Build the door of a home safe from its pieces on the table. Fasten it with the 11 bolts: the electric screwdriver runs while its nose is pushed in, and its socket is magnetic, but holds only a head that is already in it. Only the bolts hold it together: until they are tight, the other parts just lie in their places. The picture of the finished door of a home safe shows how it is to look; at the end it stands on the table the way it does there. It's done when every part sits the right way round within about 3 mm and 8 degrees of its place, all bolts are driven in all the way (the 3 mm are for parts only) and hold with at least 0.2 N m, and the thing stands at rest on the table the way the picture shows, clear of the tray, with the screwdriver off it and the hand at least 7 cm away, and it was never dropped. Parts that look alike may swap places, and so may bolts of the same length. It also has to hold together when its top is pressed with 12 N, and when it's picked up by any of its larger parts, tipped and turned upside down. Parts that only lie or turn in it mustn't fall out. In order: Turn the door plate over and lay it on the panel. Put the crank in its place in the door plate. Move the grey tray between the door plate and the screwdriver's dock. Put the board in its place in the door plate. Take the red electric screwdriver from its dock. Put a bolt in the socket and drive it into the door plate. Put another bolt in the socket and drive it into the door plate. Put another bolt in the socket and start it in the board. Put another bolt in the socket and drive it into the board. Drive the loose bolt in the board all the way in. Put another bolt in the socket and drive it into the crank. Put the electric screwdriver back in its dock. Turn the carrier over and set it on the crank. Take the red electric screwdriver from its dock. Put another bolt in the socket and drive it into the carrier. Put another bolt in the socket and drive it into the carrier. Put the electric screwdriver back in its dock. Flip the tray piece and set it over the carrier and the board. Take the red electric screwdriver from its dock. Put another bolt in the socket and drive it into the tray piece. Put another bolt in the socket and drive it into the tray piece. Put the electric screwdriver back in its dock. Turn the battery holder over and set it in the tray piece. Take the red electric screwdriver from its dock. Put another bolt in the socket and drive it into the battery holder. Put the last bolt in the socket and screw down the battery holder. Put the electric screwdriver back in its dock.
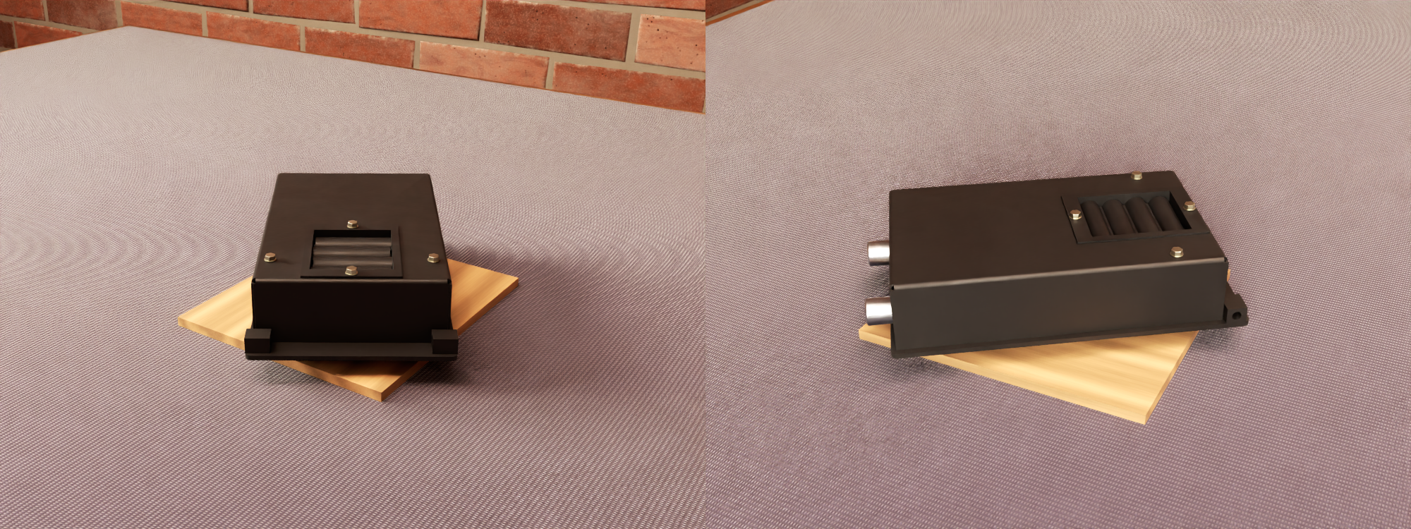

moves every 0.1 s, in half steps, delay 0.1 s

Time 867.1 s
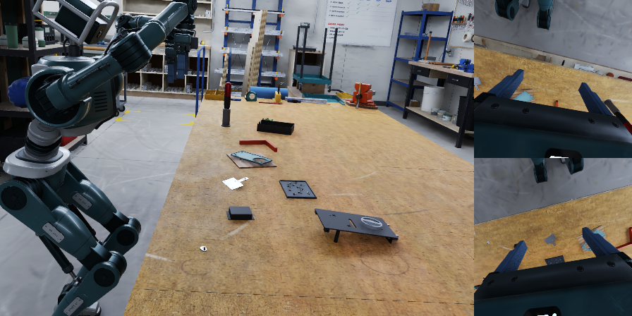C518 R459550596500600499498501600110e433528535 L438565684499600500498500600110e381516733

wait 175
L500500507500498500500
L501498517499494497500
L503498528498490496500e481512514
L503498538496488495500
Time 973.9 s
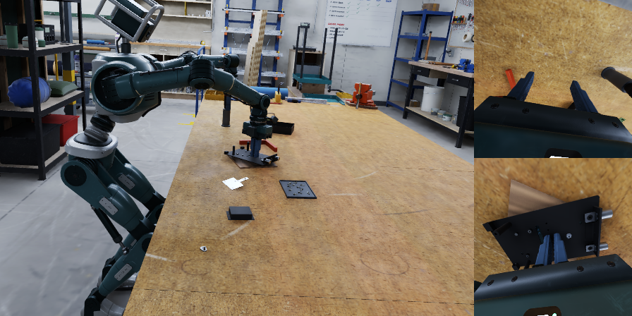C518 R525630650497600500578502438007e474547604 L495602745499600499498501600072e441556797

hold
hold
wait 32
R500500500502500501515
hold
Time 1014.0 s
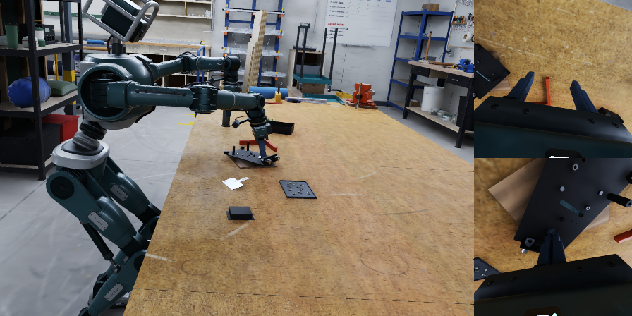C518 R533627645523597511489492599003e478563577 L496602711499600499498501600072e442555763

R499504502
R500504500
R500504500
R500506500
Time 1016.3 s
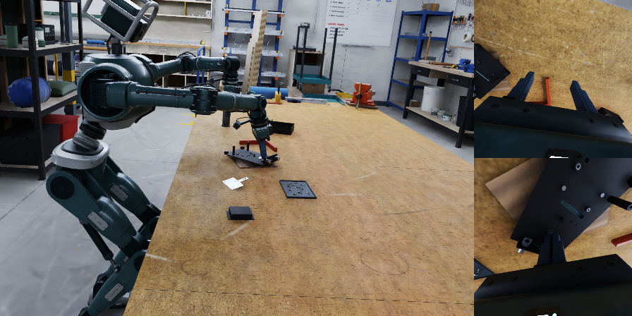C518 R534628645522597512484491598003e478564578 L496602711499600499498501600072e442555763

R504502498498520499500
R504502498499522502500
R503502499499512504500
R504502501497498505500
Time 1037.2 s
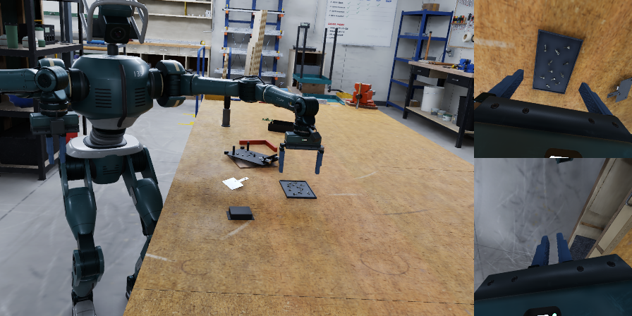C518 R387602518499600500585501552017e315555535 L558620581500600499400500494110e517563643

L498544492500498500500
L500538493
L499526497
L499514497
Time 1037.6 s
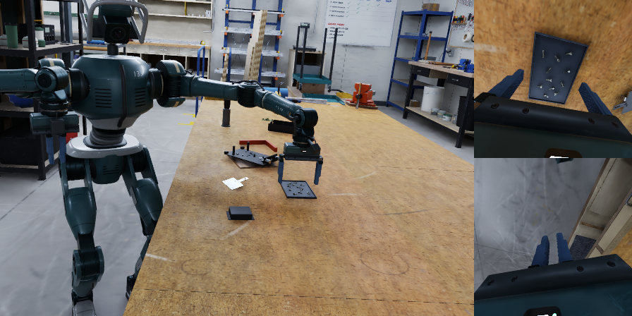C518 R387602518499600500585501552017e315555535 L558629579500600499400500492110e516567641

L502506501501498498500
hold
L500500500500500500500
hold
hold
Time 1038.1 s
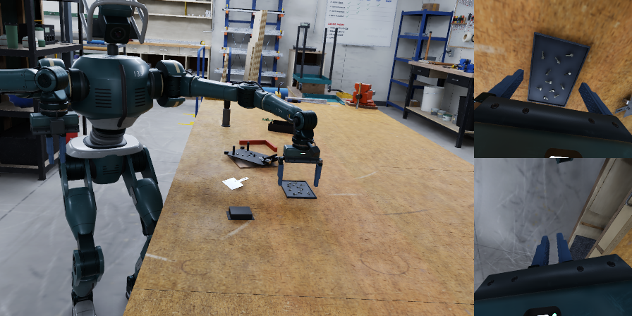C518 R387602518499600500585501552017e315555535 L558630579500600500400500492110e516568640

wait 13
L500504500
L498508499
L498510499
L500510500
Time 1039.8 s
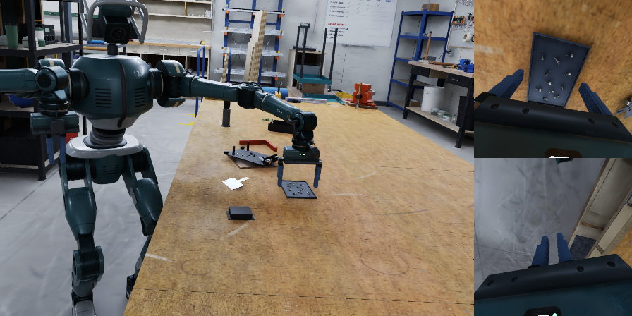C518 R387602518499600500585501552017e315555535 L558631579500600500400500492110e516568640

L500508500
L500508500
L500508500
L500510500
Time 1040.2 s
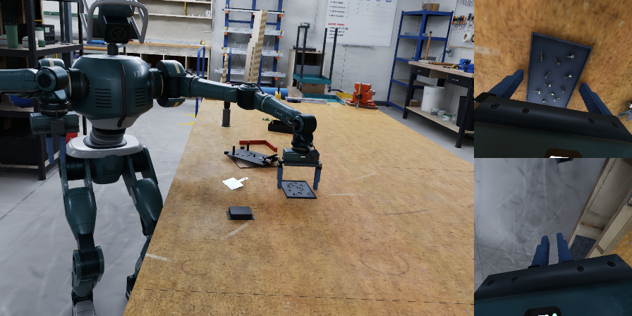C518 R387602518499600500585501552017e315555535 L558633579500600500400500492110e515569640

L500510500
L500510500
hold
L500500500
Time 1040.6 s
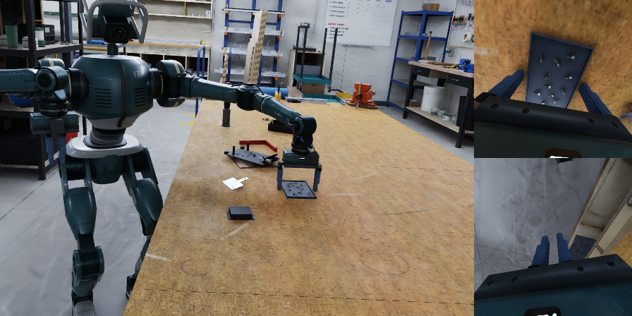C518 R387602518499600500585501552017e315555535 L558634579500600499400500492110e515570640

hold
hold
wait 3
L500500500500500500460
L500500500500500500460
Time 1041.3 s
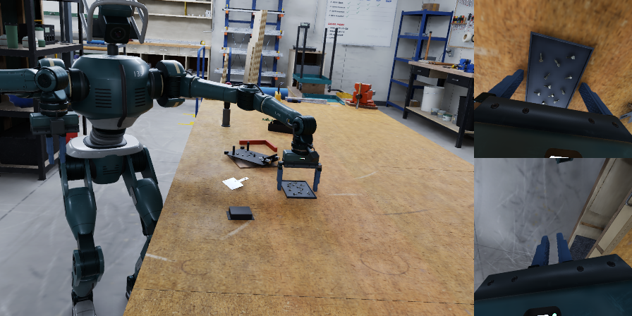C518 R387602518499600500585501552017e315555535 L558634579500600500400500492110e515570640

L500500500500500500460
L500500500500500500460
L500500500500500500490
L500500500500500500490
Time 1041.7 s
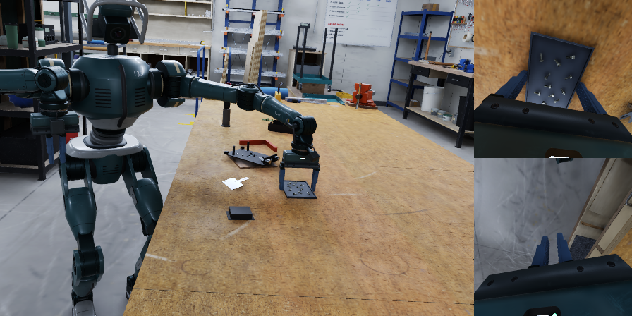C518 R387602518499600500585501552017e315555535 L558634579500600500400500492096e515570640

L500500500500500500490
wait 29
L500492500
L497484501
L489468502500504500500
L480452501498508499500
L463446502497516501500
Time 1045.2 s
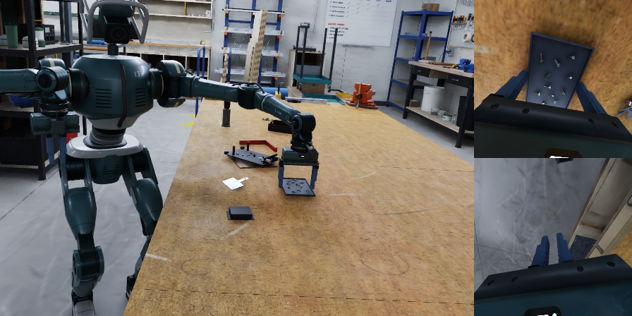C518 R387602518499600500585501552017e315555535 L556630579500600499400500495096e517567643

L443454506499524502500
L421462507500532500500
L402472510500538500500
L392474510500544500500
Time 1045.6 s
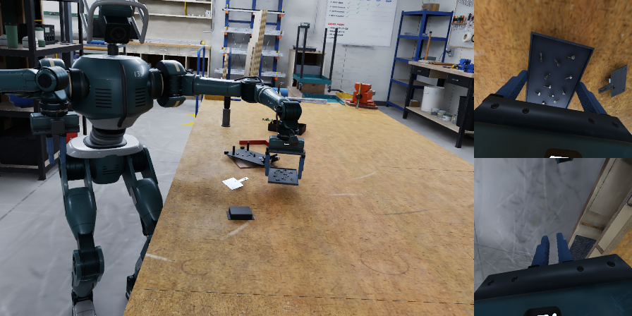C518 R387602518499600500585501552017e315555535 L540623581500600499402500518096e519564653

L394476511502544501500
L399474512501542503500
L399474515499540502500
L400474513500540500500
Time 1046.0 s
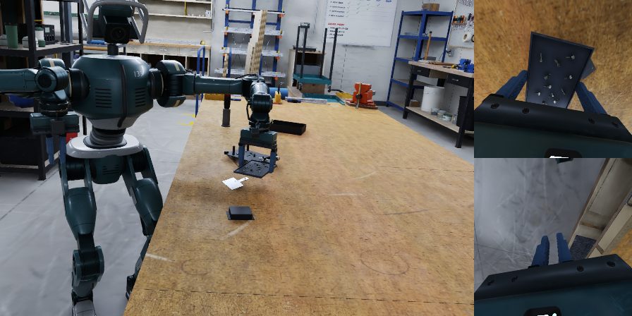C518 R387602518499600500585501552017e315555535 L517618584500600499412500548096e520563659

L401472511500540500500
L401474511502542501500e498486492
L400478513502542501500
L404480511500540500500
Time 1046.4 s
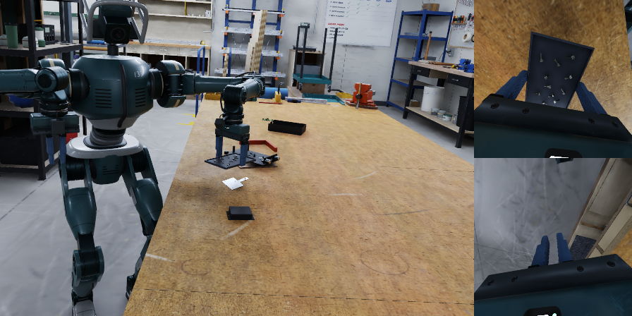C518 R387602518499600500585501552017e315556535 L499615586500600500429500570096e520561659

L418480508499534502500
L441484506499524502500
L463488504500516500500
L482492502
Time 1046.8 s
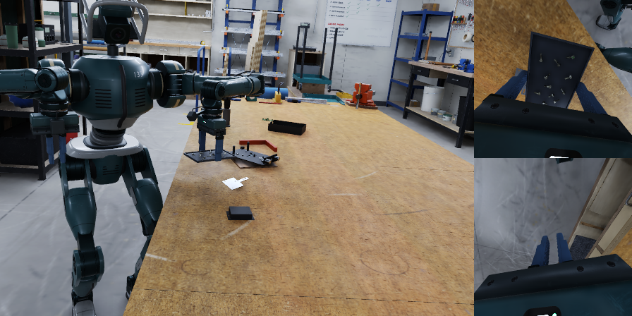C518 R387602518499600500585501552017e315556535 L483612588499600499446500584096e519560655

hold
hold
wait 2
B500500502
B498501513
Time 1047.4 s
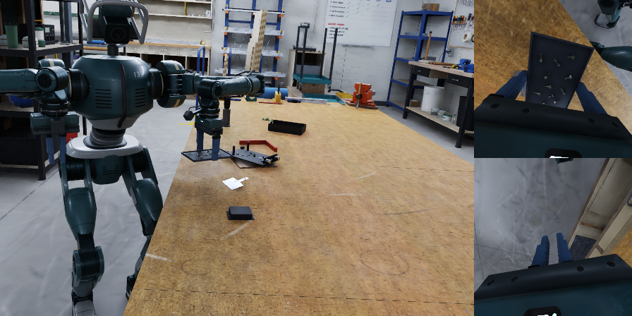C518 R387602518499600500585501552017e315556535 L482612588499600499447500585096e519559654

B495503530
B493505545
B492506550
B493505545
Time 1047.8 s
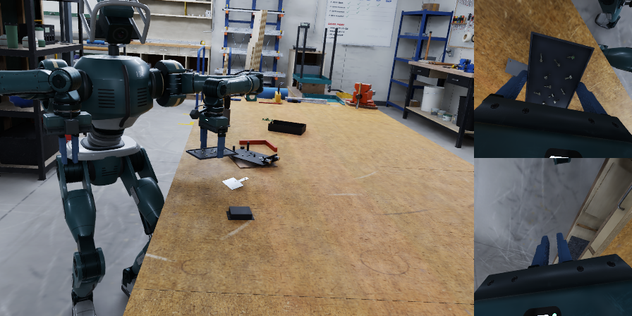C518 R397602520499600500581501559017e324556532 L486612598500600500441500581096e518559666

B495503530
B498501514
B498502515
B496504530
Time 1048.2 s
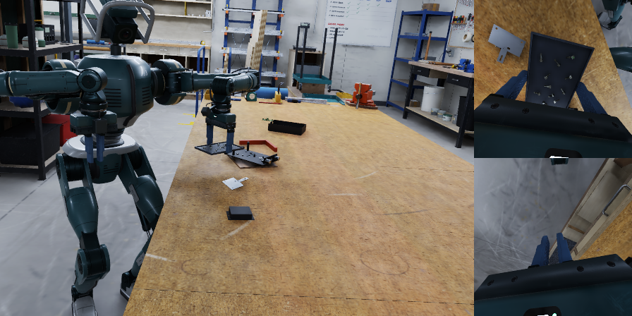C518 R410602525499600499575501567017e336556529 L491612611499600499433500574096e515559682

B493506546
B493507551
B494506544
B496504527
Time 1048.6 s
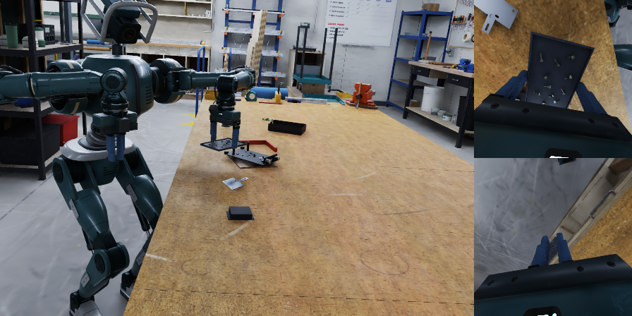C518 R425602532499600499566501575017e351556527 L495612627500600499425500566096e511559700

B498502513
B498502517
B497505534
B495507548
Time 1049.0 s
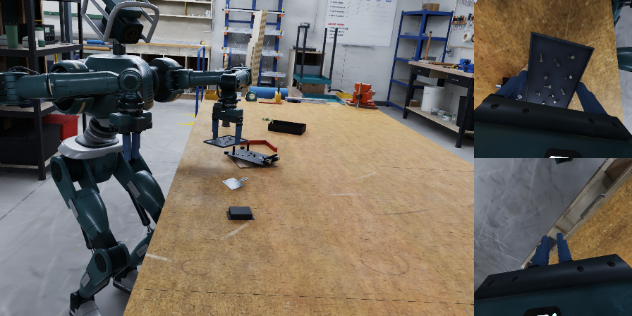C518 R433602536499600499561501579017e359556527 L496612636500600499421500561096e507559710

B494508550
B495507542
B497504525
B499502513
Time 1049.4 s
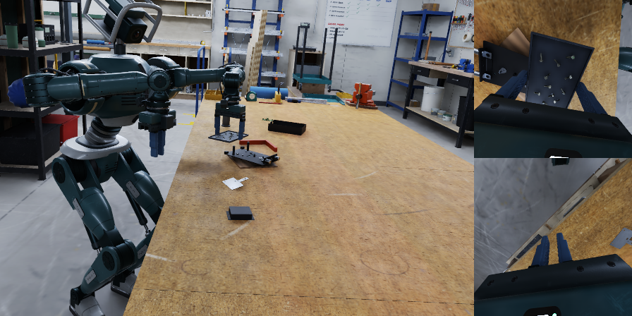C518 R450602548499600499549501587017e378556528 L498612656500600499413500549096e499559731

B499503519
B497506535
B495508548
B495509550
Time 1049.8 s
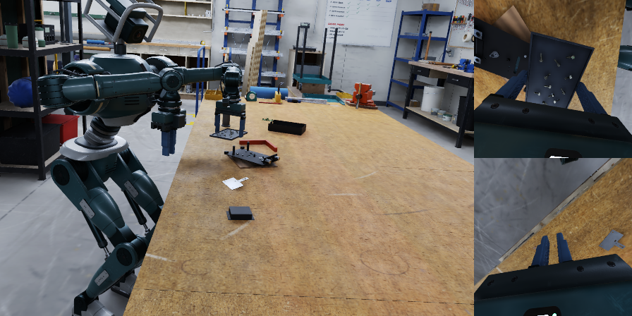C518 R459602556499600499541501591017e392556531 L498612668500600499409500541096e491559745

B497507540
B499504521
B499502512
B499503521
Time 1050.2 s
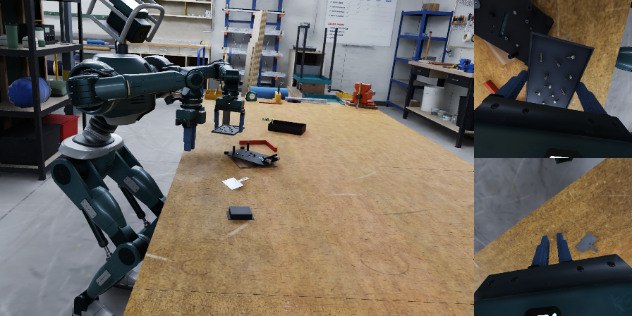C518 R470602567499600499532501595017e403556534 L497612682500600499405500532096e484559756

B498507539
B497509549
B497509548
B498507537
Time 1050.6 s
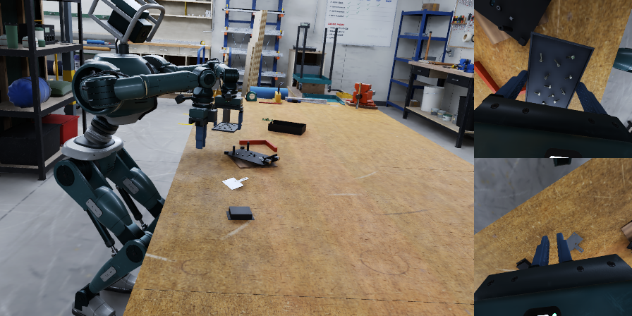C518 R481602581499600499521501598017e420556541 L495612698500600499402500520096e471559771

B499504519
B500502513
B500504523
B499507540
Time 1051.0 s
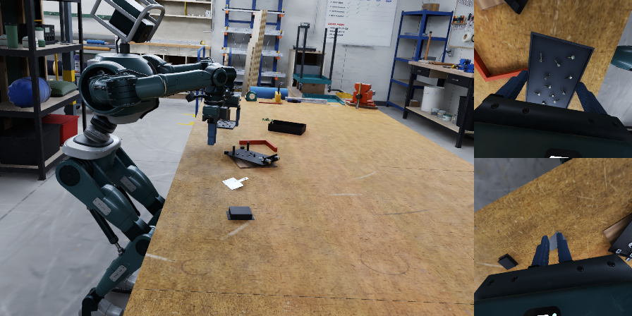C518 R486602589499600499514501599017e429556545 L492612707500600499401500514096e464559778

B498510550
B499509549
B499507537
B500503519
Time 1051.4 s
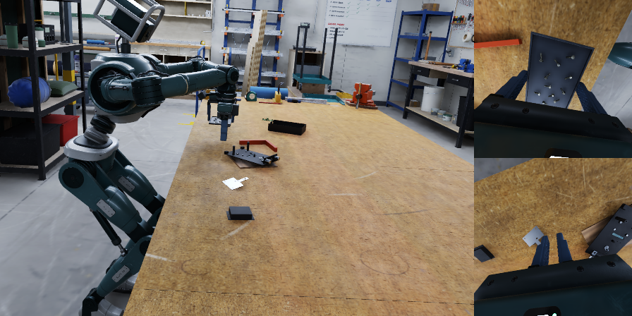C518 R497602608499600499500501600017e445556556 L486612725500600499400500499096e448559792

hold
hold
hold
hold
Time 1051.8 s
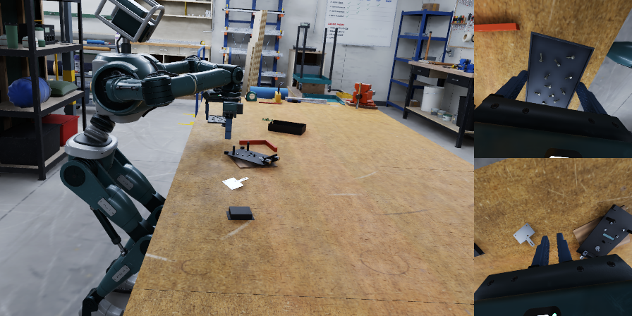C518 R498602610499600499498501600017e446556556 L486612727500600499400500498096e448559792

hold
hold
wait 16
L500504500
L498516499
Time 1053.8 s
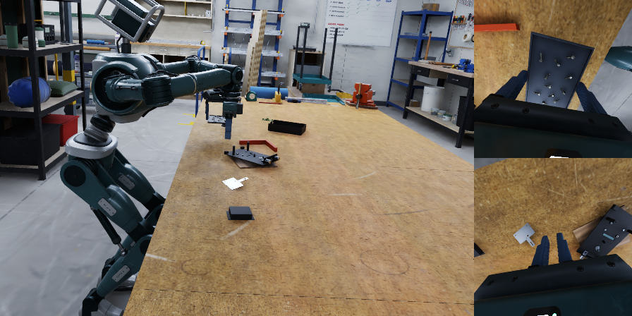C518 R498602610500600499498501600017e446556556 L485612727500600499400500498096e448559792

L498538499
L499554497
L498556499
L498546499
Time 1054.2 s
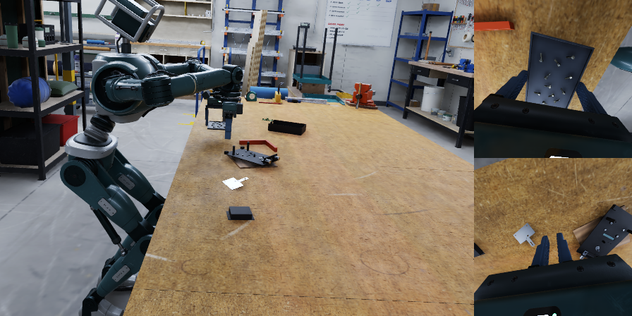C518 R498602610500600499498501600017e446556556 L485623727500600499400500498096e448565792

L500532500
L500524500
L502514501
L500506500
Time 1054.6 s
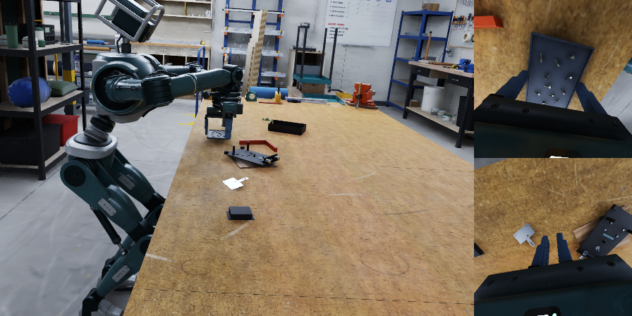C518 R498602610500600499498501600017e446556556 L485631727500600499400500498096e448568792

hold
L498496499
hold
hold
hold
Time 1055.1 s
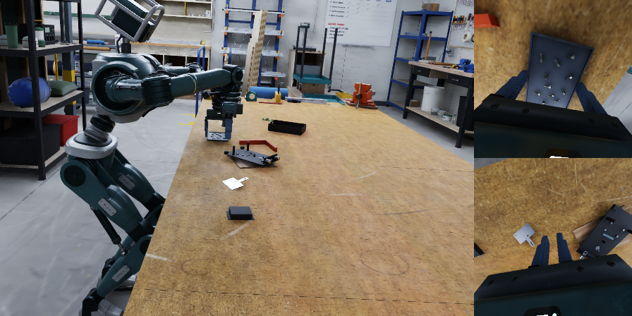C518 R498602610500600499498501600017e446556556 L485632727500600499400500498096e448568792

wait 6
L501498498506502502500
L501502498508502503500
L500502500505500503500
L499502502
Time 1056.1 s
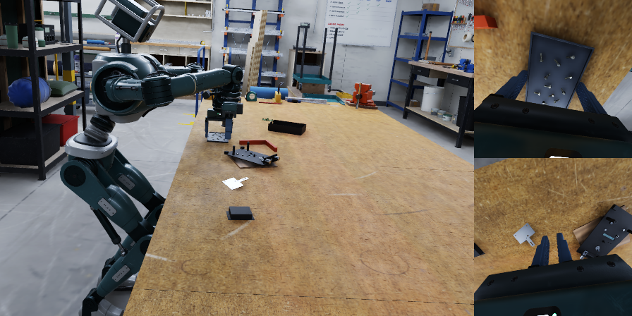C518 R498602610500600499498501600017e446556556 L486633727499600503400499499096e450568790

L500502500
L500502500
L498504499
L498504499
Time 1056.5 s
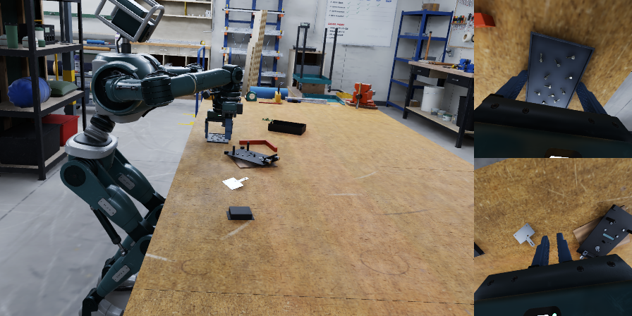C518 R498602610500600499498501600017e446556556 L486634727499600502400499498096e450569790

L500494500502500501500
hold
hold
hold
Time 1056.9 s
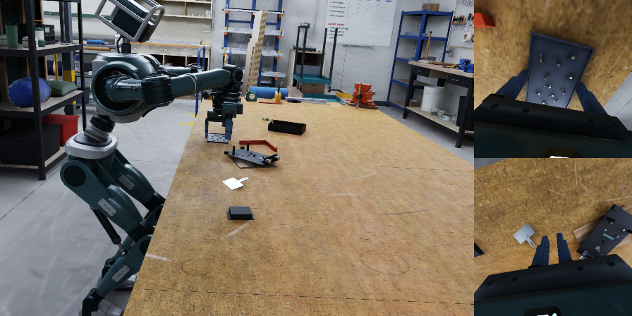C518 R498602610500600499498501600017e446556556 L486634727499600503400499498096e450569790

hold
hold
hold
L498500499502500501514
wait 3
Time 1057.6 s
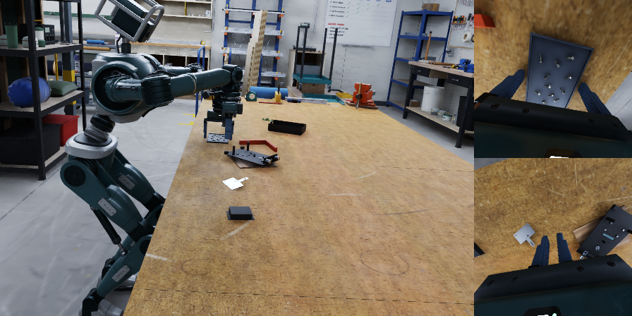C518 R498602610500600499498501600017e446556556 L486634727499600503400499499110e451569790

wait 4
L500498500
L500492500
L501480498
L501466498
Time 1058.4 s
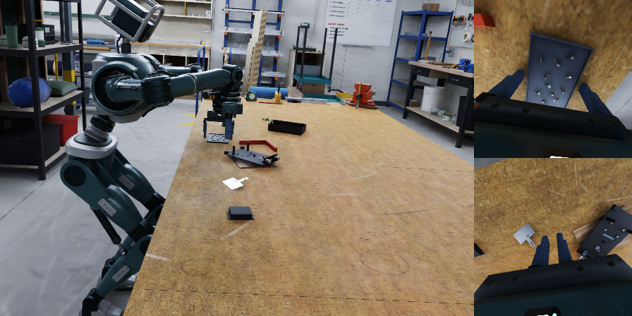C518 R498602610500600499498501600017e446556556 L486633727498600503400498498110e451568790

L501454498
L501446498
L501454498
L501466498
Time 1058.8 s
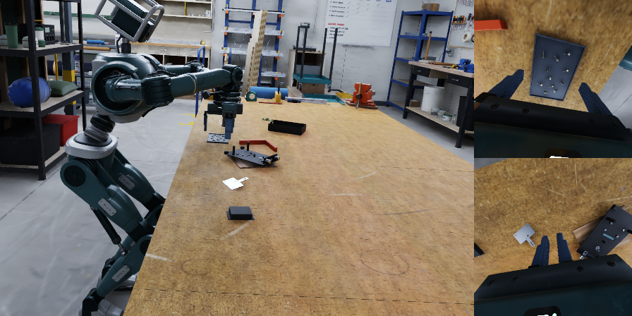C518 R498602610500600499498501600017e446556556 L486624726498600503400498498110e451565790

L501482498
L501492498
hold
hold
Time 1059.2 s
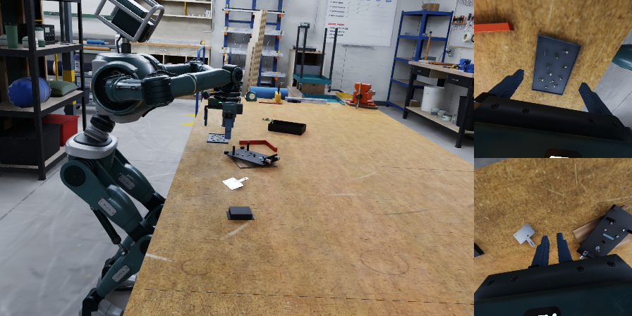C518 R498602610500600499498501600017e446556556 L486619726498600503400498498110e451563790

hold
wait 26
L500494500
L500480500
L500460500
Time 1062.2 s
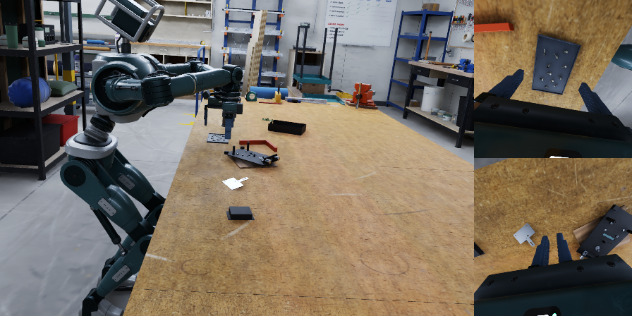C518 R498602610500600499498501600017e446556556 L486617726498600503400498498110e451562790

L502436501
L499416502
L497404501e496454495
L499396502
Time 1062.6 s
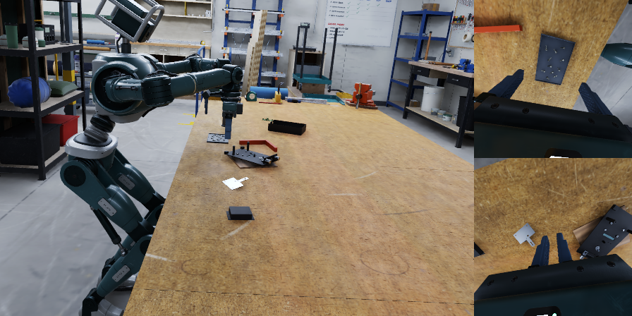C518 R498602610500600499498501600017e446556556 L486600726499600503400499498110e450555789

L499394502
L501402510500494500460e489442495
L499416526500488500460e473436504
L498440549501478498460e456450519
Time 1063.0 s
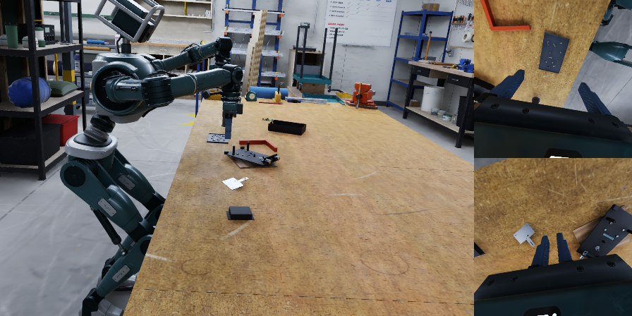C518 R498602610500600499498501600017e446555556 L486578729499600503400499494098e447543788

L497468573501468498460
L497484592498460499460
L495494602498456499466e441520545
L495498609501452498500
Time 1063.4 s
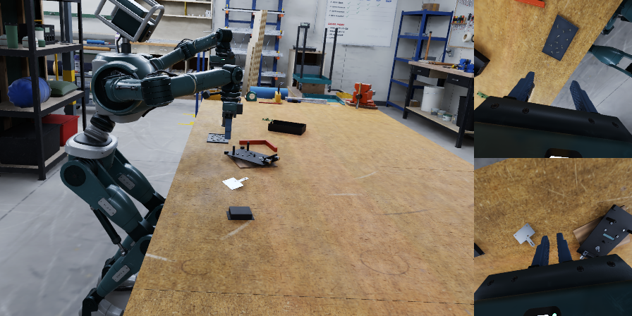C518 R498602610500600499498501600017e446556556 L485574748499600502406500466062e435543797

L495500609501452498500
L494500611501452498500
L492498610501452498500
L491496607501452498500e455518521
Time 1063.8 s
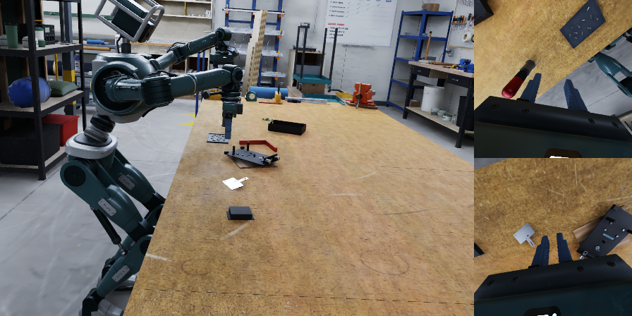C518 R498602610500600499498501600017e446556556 L484574769499600502421500438046e426548803

L491496604501452498500e456508516
L492498603501454498500e461502512
L496502600500456500500
L496502600500456500500e478502504
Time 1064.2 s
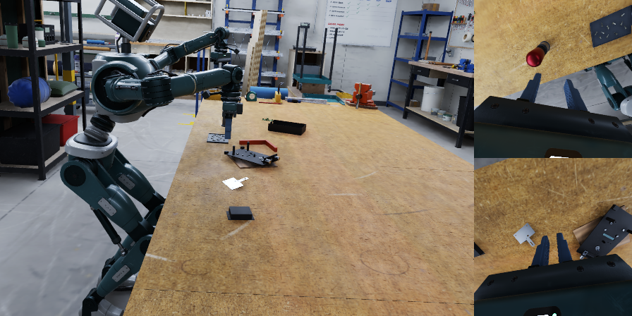C518 R498602610500600499498501600017e446556556 L482573792500600501448501415046e417550807

L493504604501454498500
L493502608501454498500
L494502611501452498500e497496501
L495502609501452498500
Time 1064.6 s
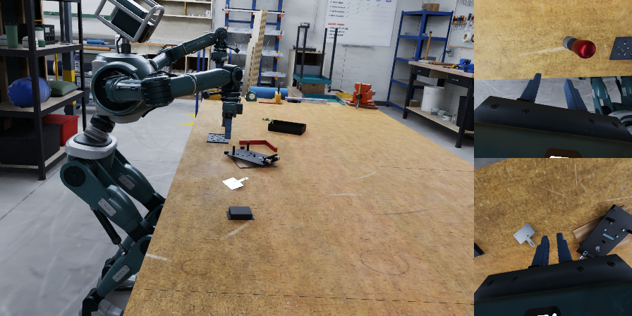C518 R498602610500600499498501600017e446556556 L480574815500600500481500402046e413552807

L497498606501454498500
L498506600502456501500
L501516589502460501500
L500534572503468499500
